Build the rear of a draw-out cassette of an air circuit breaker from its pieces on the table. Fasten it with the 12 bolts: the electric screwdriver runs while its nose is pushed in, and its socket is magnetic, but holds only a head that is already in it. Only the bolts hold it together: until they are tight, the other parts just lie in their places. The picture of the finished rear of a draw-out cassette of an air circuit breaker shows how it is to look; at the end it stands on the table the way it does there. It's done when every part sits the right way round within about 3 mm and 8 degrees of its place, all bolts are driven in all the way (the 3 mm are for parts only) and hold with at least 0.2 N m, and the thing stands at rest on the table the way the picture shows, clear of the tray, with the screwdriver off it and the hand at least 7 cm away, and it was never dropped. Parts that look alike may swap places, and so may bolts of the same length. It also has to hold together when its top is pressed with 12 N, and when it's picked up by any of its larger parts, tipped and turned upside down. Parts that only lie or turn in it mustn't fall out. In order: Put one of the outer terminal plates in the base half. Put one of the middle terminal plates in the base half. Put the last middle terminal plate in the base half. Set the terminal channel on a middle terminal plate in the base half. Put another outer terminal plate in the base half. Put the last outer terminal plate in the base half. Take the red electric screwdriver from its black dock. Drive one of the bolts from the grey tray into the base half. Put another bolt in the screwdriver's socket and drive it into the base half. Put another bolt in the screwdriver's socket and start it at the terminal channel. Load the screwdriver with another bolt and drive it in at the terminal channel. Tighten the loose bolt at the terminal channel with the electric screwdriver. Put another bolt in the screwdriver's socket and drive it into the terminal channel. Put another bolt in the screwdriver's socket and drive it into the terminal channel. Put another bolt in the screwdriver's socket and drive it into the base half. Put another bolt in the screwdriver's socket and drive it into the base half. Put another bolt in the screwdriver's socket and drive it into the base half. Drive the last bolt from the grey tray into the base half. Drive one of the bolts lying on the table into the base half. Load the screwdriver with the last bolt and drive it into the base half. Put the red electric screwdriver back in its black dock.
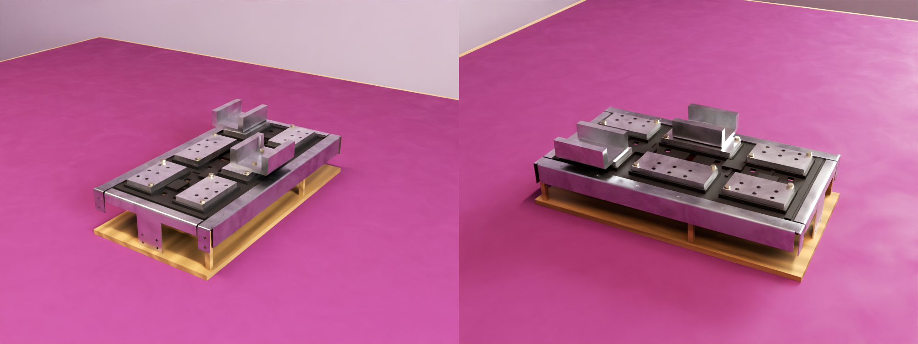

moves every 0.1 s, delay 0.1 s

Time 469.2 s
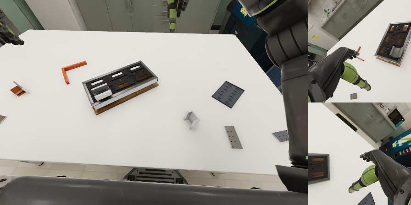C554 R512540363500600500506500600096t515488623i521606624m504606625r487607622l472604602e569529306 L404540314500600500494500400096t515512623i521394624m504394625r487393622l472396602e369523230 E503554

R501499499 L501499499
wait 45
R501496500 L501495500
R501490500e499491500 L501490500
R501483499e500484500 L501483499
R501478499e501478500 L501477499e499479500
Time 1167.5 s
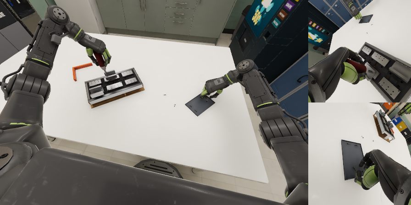C556 R573637348500600501400500498004t518533606i518561608m506544574r490540566l479539560e594590279 L430598376498600502400498496025t517478624i523439625m507438625r490457556l478458551e398573309 E512556

R499504497500501499500
R499507496499502499500 Lt491471490
R499509495500502500500
R499509496500502500500 Li498513495
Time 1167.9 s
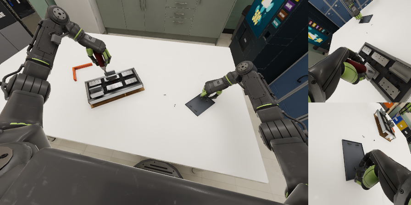C556 R573639347501600500400501499004t518533606i518561608m506544574r490540566l479539560e594591278 L430598376498600501400498496025t517479624i523440625m507438625r490457556l478458551e398573309 E512556

R499508498
R499505500500501500500
R499503500
hold
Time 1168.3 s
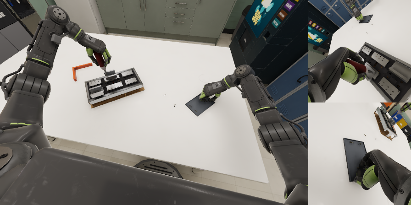C556 R573642347501600500400501502004t518533606i518561608m506544574r490540566l479539560e594593277 L430598376498600501400498496025t516479624i524440625m507438625r490457556l478458551e398573309 E512556

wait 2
Ri499501501
hold
Rt500501500i500500501
R500501499t500502499i500499500m500500499r500500499
Rt500505498i500497499m500500497r500500497l500500497
Rt501506498i501495498l501500497
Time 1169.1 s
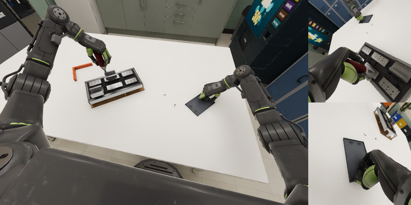C556 R573642347500600500400500502002t518534606i518560607m506544574r490540566l479539560e594593277 L430598376498600501400498496025t516479624i524440625m507438625r490457556l478458551e398573309 E512556

R501501499m500500497r500500497
R501501500t500503499m500500497r500500497l501501497
R500501500t500502499i500498499m500500497r500500497 Li497512496
Rt500502500i500498500m500500497r500500497
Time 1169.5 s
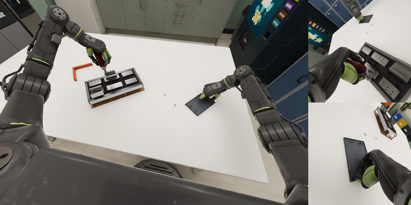C556 R573643347501600500400501502000t518540604i519555605m507544570r490540562l479540556e594593277 L430598376498600501400498496025t516479624i524440625m507438625r490457556l478458551e398573309 E512556

Rm500500497r500500497l500500498
R500501499t500501500i500499501m500500497l500500498
Ri500500501m500500497r500501498 Lt492471490
Rt500500501i500501502m500501498l500501499
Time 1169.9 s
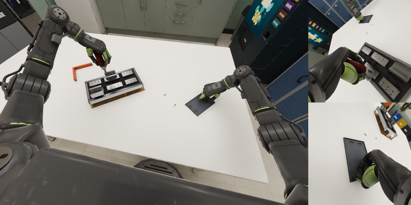C556 R573643347501600500400501502000t518540605i519554605m507544566r490540559l479540553e594593277 L431598376498600501400498496025t516479624i523440625m507438625r490457556l478458551e398573309 E512556

Rm500500501r499502500l500501501
R500502499t500501500i500500501m500500501 Lt491471490
R500502499
Rt500503498i500497499m500500499l500500499
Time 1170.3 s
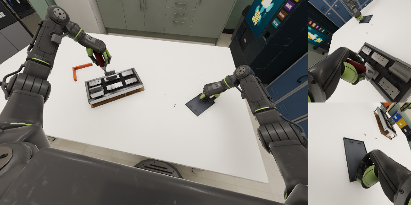C556 R573643347500600500400500502000t518540605i519554606m507544566r490542559l479541554e594593277 L431598376498600501400498496025t515479624i523440625m507438625r490457556l478458551e398573309 E512556

R500501499m500501498r500501498
Rt500504498l500500498
Rm500501498r500501498
Rl500501499
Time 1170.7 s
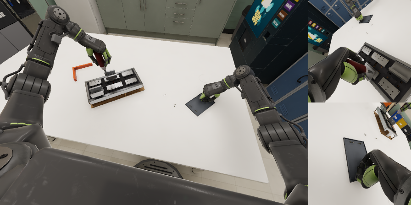C556 R573643347500600500400500502000t518540605i519554605m507545564r490542557l478541552e594593277 L431598376498600501400498496025t515479624i523440625m507438625r490457556l478458551e398573309 E512556

hold
hold
hold
Re491510501
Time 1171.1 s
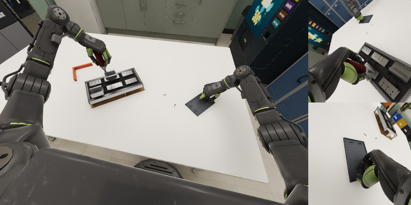C556 R573643347500600500400500502000t518540605i519554605m507545563r490543556l478542551e594593277 L431598376498600501400498496025t515479624i523440625m507438625r490457556l478458551e398573309 E512556

hold
R500500499t499501500i500499501
R500497499m500499501r500500501l501499501 Lm499512495
R500494499m500499502 Li499512496
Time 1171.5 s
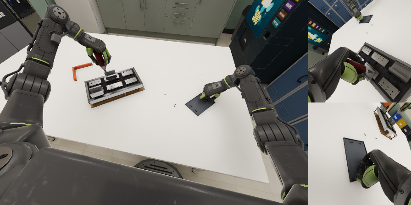C556 R573642347500600500400500502000t518540605i519554606m507545563r490543557l478542551e592595277 L431597376498600501400498496025t515479624i523440625m507437625r490457556l478458551e398573309 E512556

R500490500t500502499i500498499r500499502l501499502
R500489501t501503499i501497499m500500502
R500491500i501497498m500501500l500500501
Rt501504499i501496498m500501499r500501499l500500499 Li497511496
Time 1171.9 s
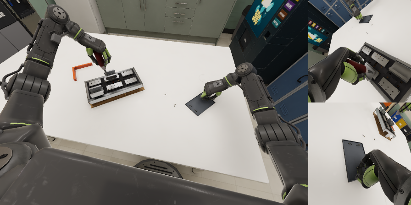C556 R573639347501600500400501502000t518541605i519554607m507544565r490542559l479541553e592594277 L430597376498600501400498496025t515479624i525440625m506438625r490457556l478458551e398573309 E512556

Rr500501498l500501498
Rm500500498
R500499500r500501498
hold
hold
